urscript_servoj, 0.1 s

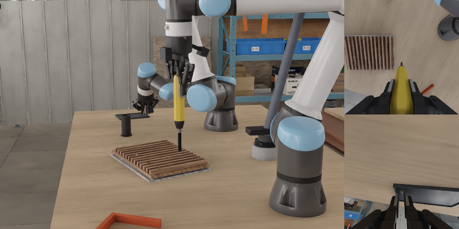R joints -41 20 150 196 119 32, 369 -671 34, -2 -63 -78, 98 13 -13, 11. L joints 14 -23 115 92 90 -145, 347 211 297, -1 -1 -100, -36 93 -1, 29. Camera 569 1569 539, -14 -96 -23, -99 15 0
servoj([-0.7193, 0.3411, 2.6213, 3.4267, 2.0768, 0.5528]) # right
rq_move(224) # right
servoj([0.2360, -0.3929, 2.0097, 1.6077, 1.5638, -2.5391]) # left
rq_move(170) # left

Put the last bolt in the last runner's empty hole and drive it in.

servoj([-0.7060, 0.3462, 2.6036, 3.3895, 2.0981, 0.6026]) # right
servoj([0.2366, -0.3917, 2.0058, 1.6034, 1.5646, -2.5385]) # left
rq_move(197) # left
